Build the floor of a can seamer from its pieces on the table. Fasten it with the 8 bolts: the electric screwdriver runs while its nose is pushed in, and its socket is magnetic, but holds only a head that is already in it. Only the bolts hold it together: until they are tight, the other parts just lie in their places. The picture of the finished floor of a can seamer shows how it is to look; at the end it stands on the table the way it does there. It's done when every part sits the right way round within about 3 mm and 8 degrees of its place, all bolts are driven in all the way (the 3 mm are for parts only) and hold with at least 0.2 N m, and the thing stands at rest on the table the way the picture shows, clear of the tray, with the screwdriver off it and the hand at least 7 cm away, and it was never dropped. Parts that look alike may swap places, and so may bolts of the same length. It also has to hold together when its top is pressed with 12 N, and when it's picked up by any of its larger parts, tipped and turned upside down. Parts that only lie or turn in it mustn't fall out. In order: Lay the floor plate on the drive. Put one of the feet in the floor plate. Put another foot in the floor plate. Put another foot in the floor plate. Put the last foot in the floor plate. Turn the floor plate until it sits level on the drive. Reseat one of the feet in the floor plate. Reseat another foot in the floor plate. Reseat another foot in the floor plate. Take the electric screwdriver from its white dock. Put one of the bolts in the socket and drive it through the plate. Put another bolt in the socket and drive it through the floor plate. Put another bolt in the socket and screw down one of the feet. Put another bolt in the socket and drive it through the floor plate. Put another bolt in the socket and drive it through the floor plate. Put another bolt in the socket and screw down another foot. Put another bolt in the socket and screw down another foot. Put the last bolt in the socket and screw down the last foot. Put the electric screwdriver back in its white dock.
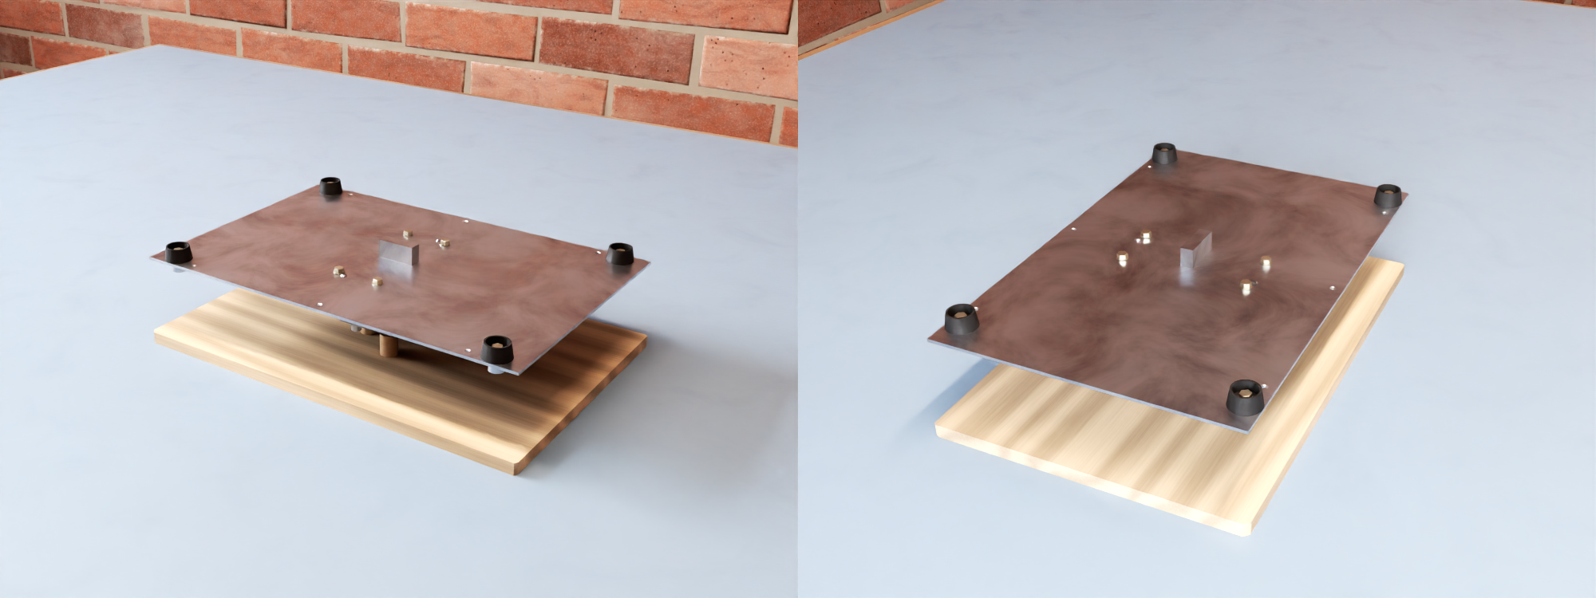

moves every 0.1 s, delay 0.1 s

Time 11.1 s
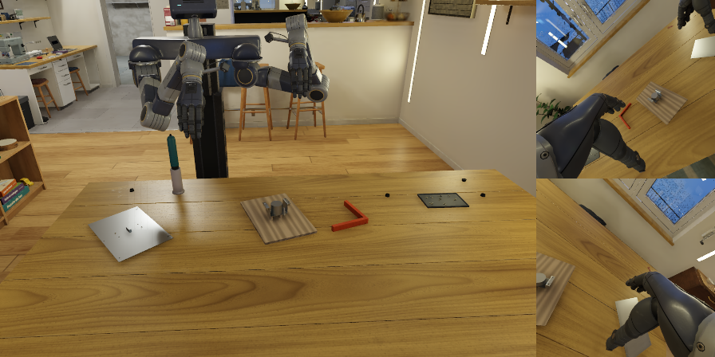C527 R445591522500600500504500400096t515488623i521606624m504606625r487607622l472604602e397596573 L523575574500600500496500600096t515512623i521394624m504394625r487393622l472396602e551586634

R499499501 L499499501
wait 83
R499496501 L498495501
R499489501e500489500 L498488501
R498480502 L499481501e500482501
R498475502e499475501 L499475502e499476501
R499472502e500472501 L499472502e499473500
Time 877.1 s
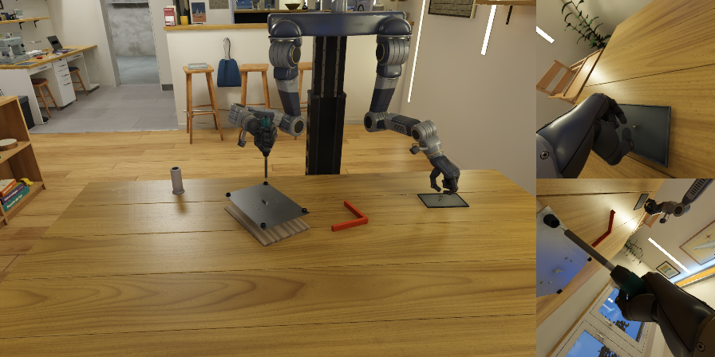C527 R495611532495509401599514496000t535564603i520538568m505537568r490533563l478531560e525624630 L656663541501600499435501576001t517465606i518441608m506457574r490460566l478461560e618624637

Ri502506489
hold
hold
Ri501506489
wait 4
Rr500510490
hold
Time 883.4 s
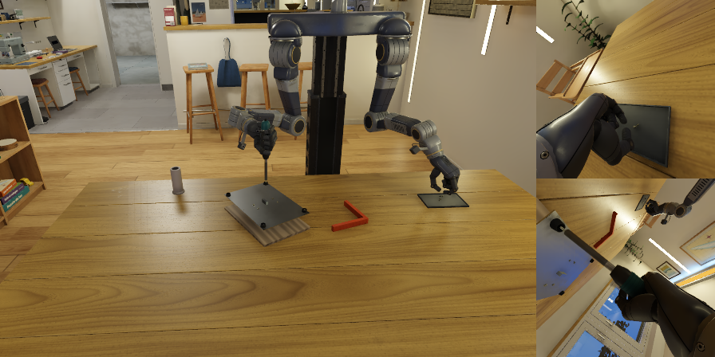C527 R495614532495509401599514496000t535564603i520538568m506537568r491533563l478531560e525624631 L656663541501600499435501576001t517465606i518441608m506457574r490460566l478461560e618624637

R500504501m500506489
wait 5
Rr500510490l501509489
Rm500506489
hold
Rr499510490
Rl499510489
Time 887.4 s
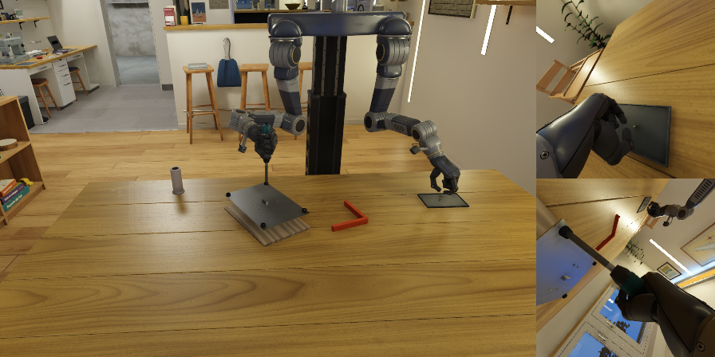C527 R496617533495510401599515496000t535564603i521538568m506537568r491533563l478531560e526623632 L656663541501600499435501576001t517465606i518441608m506457574r490460566l478461560e618624636

R500498500
R500499501
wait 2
Ri500506489
Rm500506489
hold
Rr498510490
hold
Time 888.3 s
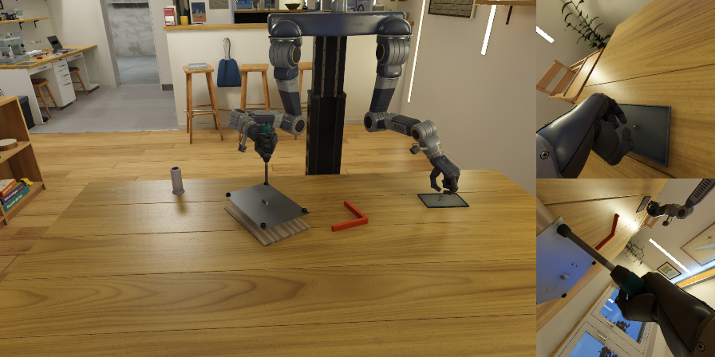C527 R496616532495510401599515496000t535564603i520538568m506537568r491533563l478531560e526623632 L656663541501600499435501576001t517465606i518441608m506457574r490460566l478461560e618624637

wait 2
R500500502
R500501502
R500503503r499510490l500511488
R500504503
R500504502
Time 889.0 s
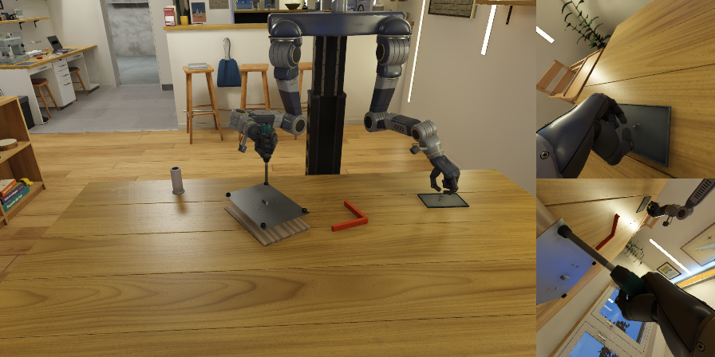C527 R496617533495509401599515496000t535564603i520538568m505537568r490533563l478532560e526623632 L656663541501600499435501576001t517465606i518441608m506457574r490460566l478461560e618624637

R500504502i501506489
hold
hold
hold
R500503502r500510490
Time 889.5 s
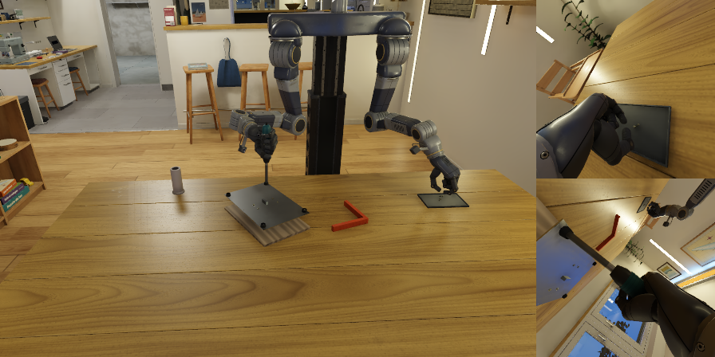C527 R496617533495509401599515496000t535564603i520538568m505537568r490533563l478532560e526623632 L656663541501600499435501576001t517465606i518441608m506457574r490460566l478461560e618624636

hold
hold
hold
R500503503l499510489
Ri502506489
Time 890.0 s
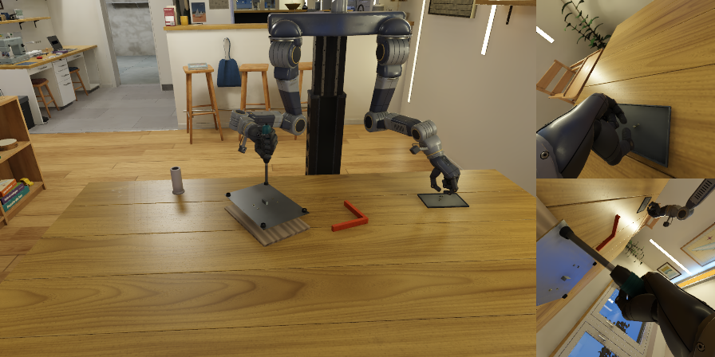C527 R496617533495509401599515497000t535564603i520538568m505537568r491533563l478532560e526623633 L656663541501600499435501576001t517465606i518441608m506457574r490460566l478461560e618624637

R500503502
R500503502501500499500r499510490
hold
hold
R500503502
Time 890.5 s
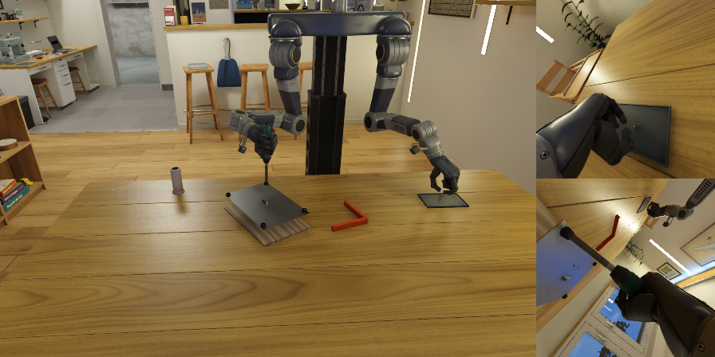C527 R496617533495509401599515497000t535564603i521538568m505537568r491533563l478531560e526623632 L656663541501600499435501576001t517465606i518441608m506457574r490460566l478461560e618624637

Ri501506489
R500504503
hold
hold
Ri500506488r498510490
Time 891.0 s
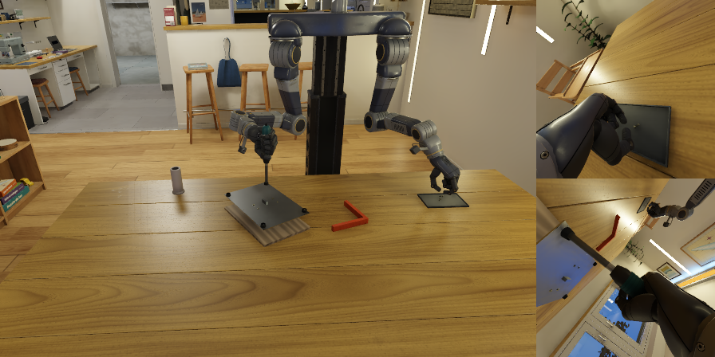C527 R496618533495509401599515497000t535564603i520538568m505537568r491533563l478531560e526623633 L656663541501600499435501576001t517465606i518441608m506457574r490460566l478461560e618624637

hold
Rm500505489
R500503502
hold
R500503502l499510488
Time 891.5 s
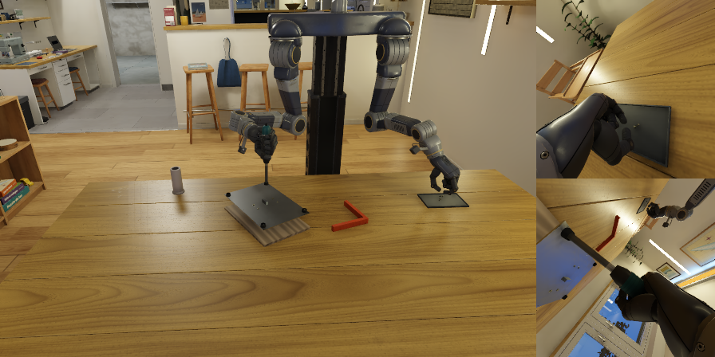C527 R496618533496509401599514497000t535564603i520538568m505537568r490533563l478532560e526623632 L656663541501600499435501576001t517465606i518441608m506457574r490460566l478461560e618624637

Rr500510489
hold
Ri501506489
hold
R500504502
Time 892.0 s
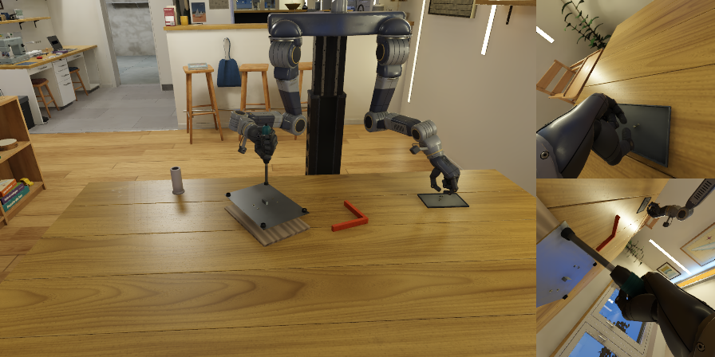C527 R496618533495510401599514497000t535564603i520538568m505537568r491533563l478531560e526623632 L656663541501600499435501576001t517465606i518441608m506457574r490460566l478461560e618624637

hold
Ri502506489
hold
hold
R500504503
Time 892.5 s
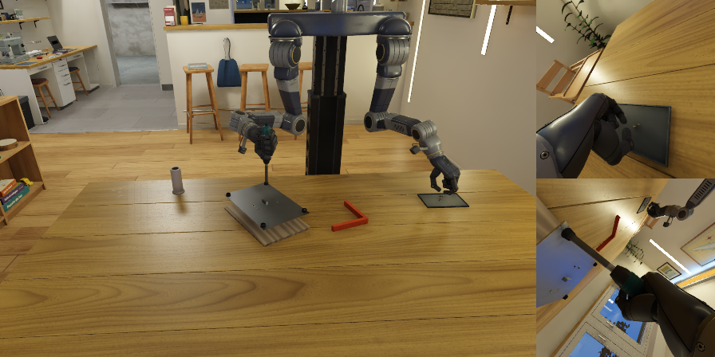C527 R496618533495510401599514497000t535564603i520538568m505537568r491533563l478531560e526623632 L656663541501600499435501576001t517465606i518441608m506457574r490460566l478461560e618624636

hold
hold
hold
Ri501506489
hold
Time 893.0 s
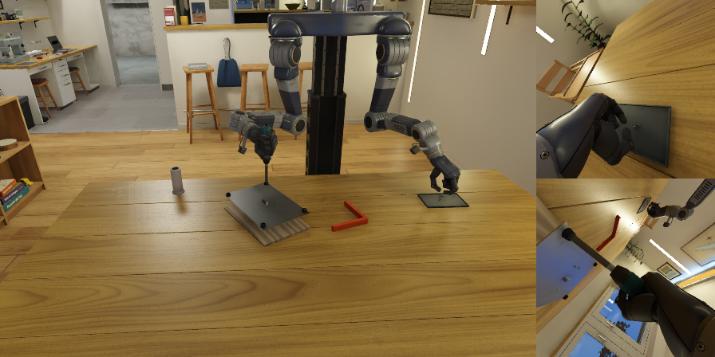C527 R496618533495510401599514497000t535564603i520538568m505537568r491533563l478531560e526623633 L656663541501600499435501576001t517465606i518441608m506457574r490460566l478461560e618624636

Rl500510488
R500502502r499510490
R500498501
R500496501
Ri500506489
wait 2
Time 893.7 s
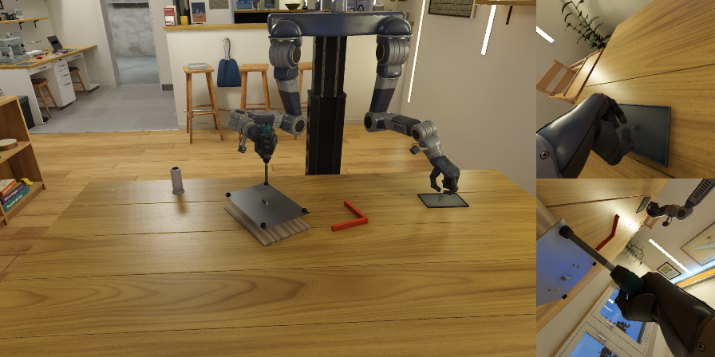C527 R496617533495510401599514497000t535564603i520538568m505537568r491533563l478531560e526623632 L656663541501600499435501576001t517465606i518441608m506457574r490460566l478461560e618624637

hold
Rm501505489
hold
hold
hold
Ri501506489
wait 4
Rl499511489
Rm500506489
hold
hold
hold
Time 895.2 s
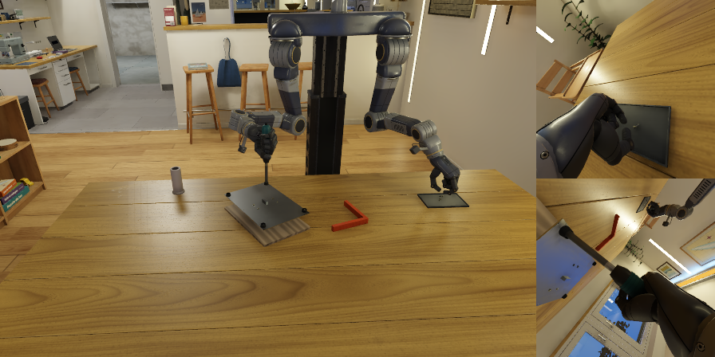C527 R496617533495510401599514497000t535564603i520538568m506537568r491533563l478532560e526623632 L656663541501600499435501576001t517465606i518441608m506457574r490460566l478461560e618624637

hold
hold
hold
hold
Ri501506489r498510490
hold
hold
Rr499510490
hold
hold
hold
hold
hold
hold
Rl499510488
hold
Rm500506489
hold
Rr500510490
hold
hold
hold
hold
Rr499510490
Rl500511488
hold
hold
hold
hold
hold
hold
hold
hold
Rl499510489
hold
hold
Rr498510490
hold
hold
hold
Rr499510490
hold
hold
hold
hold
hold
hold
hold
hold
Rr500510490
hold
hold
hold
hold
Rr499510490
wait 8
L500500501500498500500
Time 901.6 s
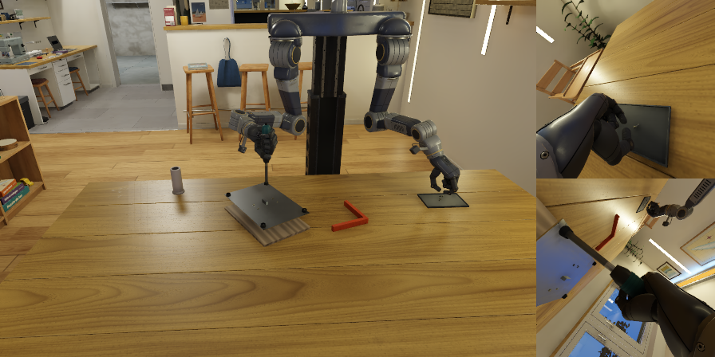C527 R496617533495510401599514497000t535564603i520538568m505537568r491533563l478532560e526623632 L656663541501600499435501576001t517465606i518441608m506457574r490460566l478461560e618624637

L499500501500489500500
L498500501500480500500
L497499501500472500500
Rr498510490 L497499500500468499500
L498499500500472499500
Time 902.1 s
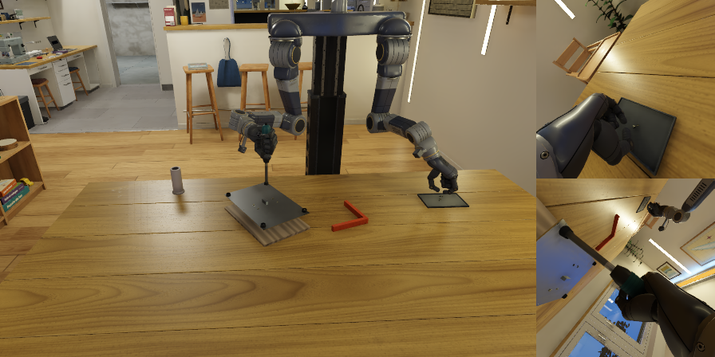C527 R496617533495510401599514497000t535564603i520538568m505537568r491533563l478532560e526623632 L655663541501600500410501544001t517465606i518441608m506457574r490460566l478461560e620625631

Rm500506490l499510488 L499499501500480500500
L499500501500490500500
Rr499510490 L500500501
hold
hold
hold
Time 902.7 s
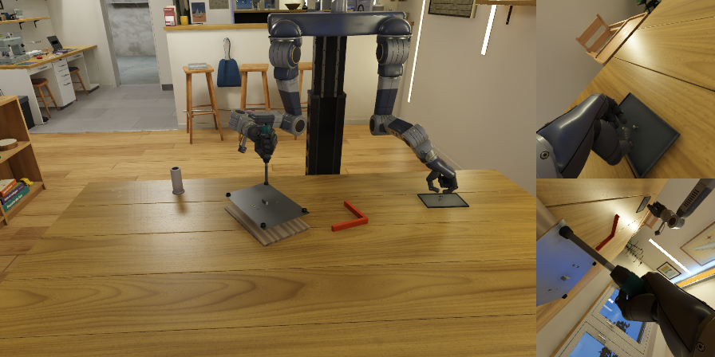C527 R496617533495510401599514497000t535564603i520538568m505537568r490533563l478531560e526623632 L654663541501600500404501527001t517465606i518441608m506457574r490460566l478461560e621625627

hold
hold
hold
hold
Rr500510490l500511488
hold
hold
hold
Rm501506489r499510490
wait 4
Rl499510489
hold
Rm500506489
hold
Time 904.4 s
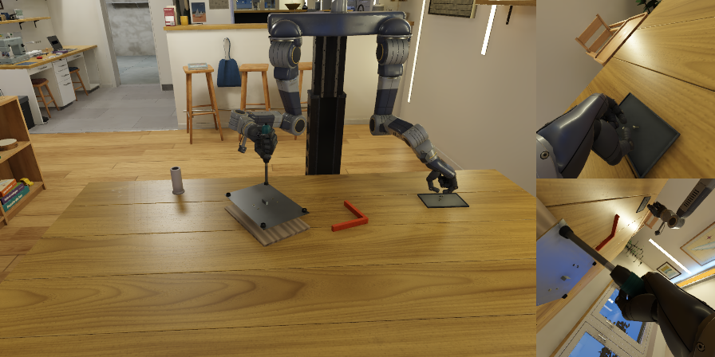C527 R496617533495510401599514497000t535564603i520538568m505537568r491533563l478532560e526623632 L654663541501600500404501527001t517465606i518441608m506457574r490460566l478461560e621625627

hold
hold
hold
Rr498510490
hold
hold
Rr499510490
hold
hold
hold
Rm500506489
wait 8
Rr500510490
hold
L500499501500502500500
L500500501500510500500
Rr499510490 L501500501500519500500
L502500502500527501500
L503499502500530501500
